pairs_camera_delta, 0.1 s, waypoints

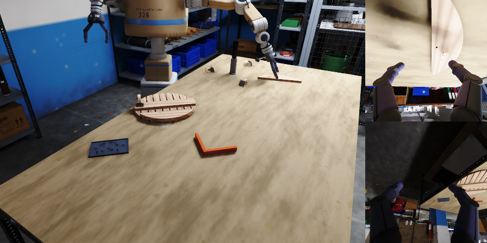R -482 -454 1433, -3 99 10, 100 4 -6, 99, tips 0 -59 146, 0 57 147. L 575 -294 1565, 47 83 30, 33 -49 81, 96, tips 0 57 146, 0 -56 146. Base. Camera 606, 0 -86 -51

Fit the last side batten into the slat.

R: position x=-1 y=+0 z=+0 grip=+1 thumb thumb_x=+0 thumb_y=+0 thumb_z=+0 index index_x=+0 index_y=-1 index_z=+0 | L: position x=+2 y=-6 z=+11 rotation rx=+0.3 ry=+0.3 rz=+0.4 grip=+1 thumb thumb_x=+0 thumb_y=+0 thumb_z=+0 index index_x=+0 index_y=-1 index_z=+0 | base forward=+0 left=+0 turn_left=+0.0
